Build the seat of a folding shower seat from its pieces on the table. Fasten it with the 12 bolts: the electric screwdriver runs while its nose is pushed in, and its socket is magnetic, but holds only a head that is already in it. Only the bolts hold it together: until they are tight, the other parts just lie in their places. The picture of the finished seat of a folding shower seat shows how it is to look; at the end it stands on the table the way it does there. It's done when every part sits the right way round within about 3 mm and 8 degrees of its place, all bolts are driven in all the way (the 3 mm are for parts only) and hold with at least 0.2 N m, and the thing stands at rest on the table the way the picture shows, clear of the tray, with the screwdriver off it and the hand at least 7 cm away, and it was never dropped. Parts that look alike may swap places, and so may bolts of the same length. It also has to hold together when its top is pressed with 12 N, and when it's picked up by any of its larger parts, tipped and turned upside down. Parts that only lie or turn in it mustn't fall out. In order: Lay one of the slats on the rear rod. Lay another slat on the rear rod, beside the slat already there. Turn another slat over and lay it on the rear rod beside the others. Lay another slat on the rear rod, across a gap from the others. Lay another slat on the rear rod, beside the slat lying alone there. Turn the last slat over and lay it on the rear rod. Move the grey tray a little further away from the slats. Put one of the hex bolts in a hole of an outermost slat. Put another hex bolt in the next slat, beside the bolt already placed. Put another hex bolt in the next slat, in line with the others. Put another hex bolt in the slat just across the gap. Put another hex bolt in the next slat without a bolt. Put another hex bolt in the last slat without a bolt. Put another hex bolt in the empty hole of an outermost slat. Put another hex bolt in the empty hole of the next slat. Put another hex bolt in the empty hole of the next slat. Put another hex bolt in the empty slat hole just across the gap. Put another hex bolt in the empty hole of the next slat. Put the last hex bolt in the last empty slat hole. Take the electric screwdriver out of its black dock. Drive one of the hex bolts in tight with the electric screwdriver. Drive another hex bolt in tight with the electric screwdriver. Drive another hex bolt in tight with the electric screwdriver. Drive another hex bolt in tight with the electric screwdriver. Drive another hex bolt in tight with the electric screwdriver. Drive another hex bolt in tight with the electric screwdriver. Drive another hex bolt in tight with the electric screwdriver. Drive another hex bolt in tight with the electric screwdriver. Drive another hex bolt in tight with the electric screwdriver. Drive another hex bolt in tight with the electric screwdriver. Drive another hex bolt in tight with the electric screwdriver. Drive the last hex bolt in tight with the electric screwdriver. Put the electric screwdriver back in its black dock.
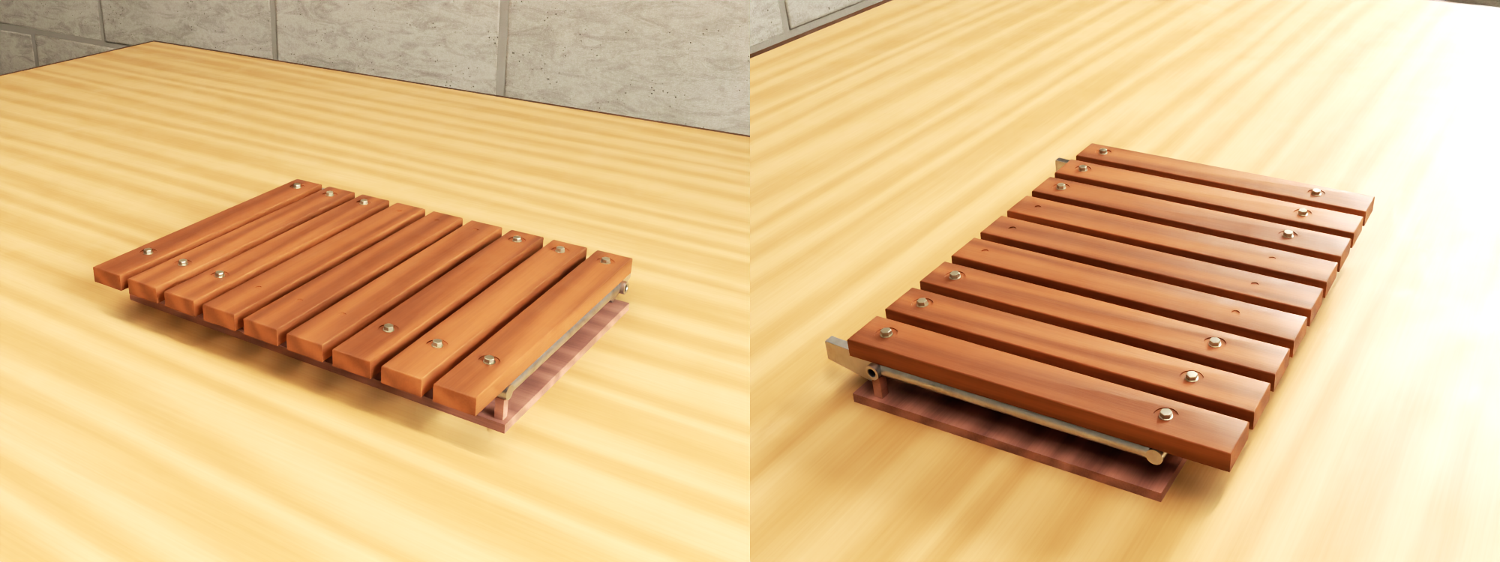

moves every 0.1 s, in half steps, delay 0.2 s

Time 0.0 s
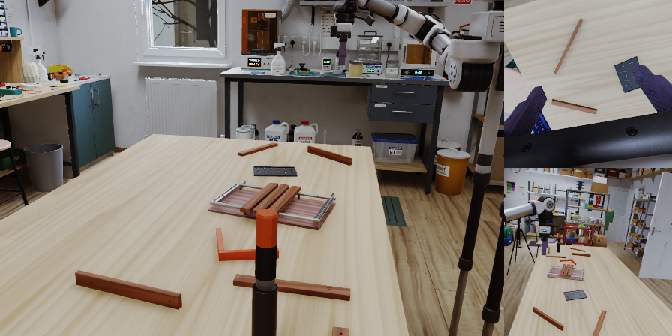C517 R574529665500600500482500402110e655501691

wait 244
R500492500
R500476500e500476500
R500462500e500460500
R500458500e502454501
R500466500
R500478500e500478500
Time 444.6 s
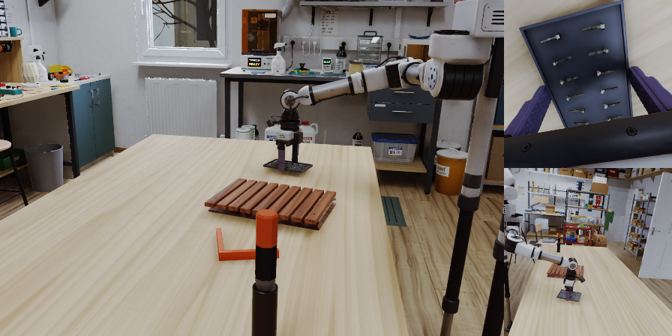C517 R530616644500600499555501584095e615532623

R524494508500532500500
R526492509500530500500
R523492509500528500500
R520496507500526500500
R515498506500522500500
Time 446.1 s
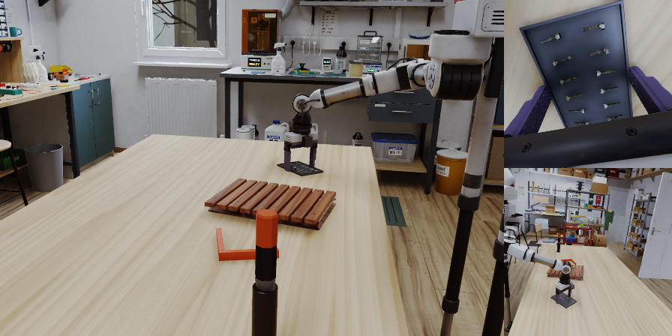C517 R540620649500600499586501552096e622534623

R501504498500500500513
hold
hold
hold
hold
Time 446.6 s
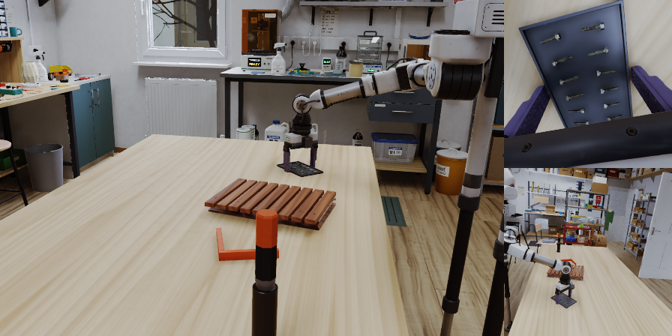C517 R540620648500600499586500552108e622534623

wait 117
R500500500
R500492500
R499484502
R499474502502498501500
R502468501503494502500
R503472502506486505500
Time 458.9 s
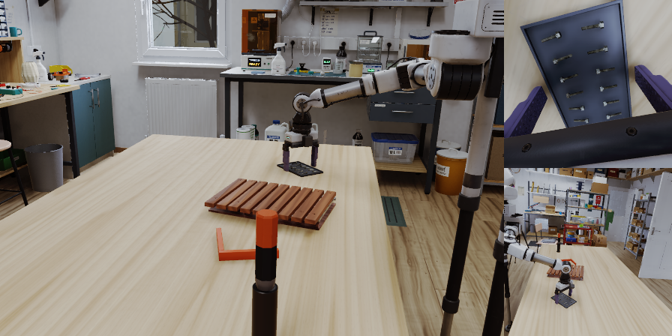C517 R540617648500600500585501552109e623532623

R502482504510480507460
R501492508513474509460
R502498511515468513460
R502500511514466515500
R505500511514466515460
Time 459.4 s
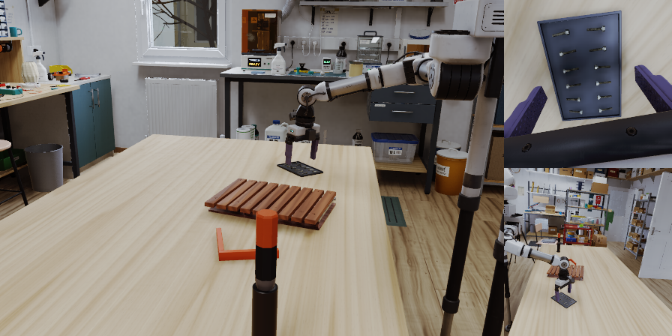C517 R540613650491599509573501569105e630529623

R505500511513468517460
R505500511511468515460
R502502511510468517460
R503502510509466519460
R505502511509466519460
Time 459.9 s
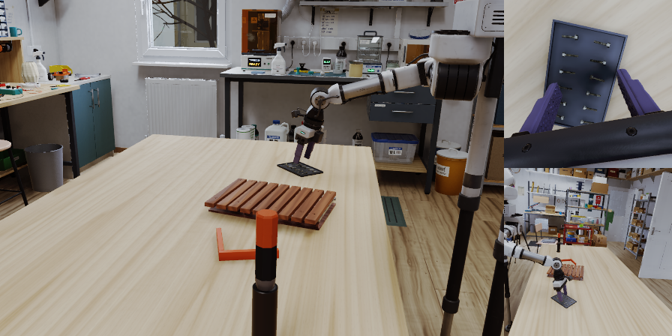C517 R541613653475596514551500586060e641531620

R505500511507468520473
R503500510506468519500
R503500510503466520500
R503498510503466520500
R505500511502468521500
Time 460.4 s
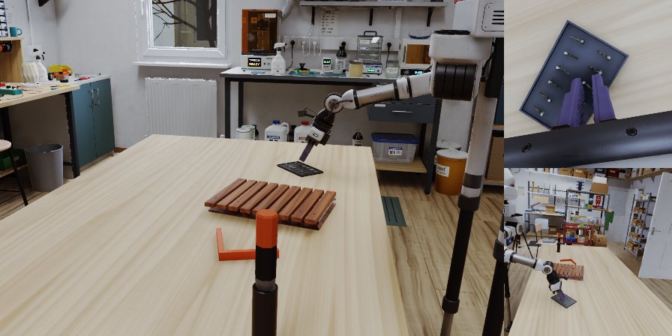C517 R542613655454588510522501598012e651538616

R502502511500468520500
R502502511500466520500
R503500510500466520500
R503500510497466520500
R503500510496466519500
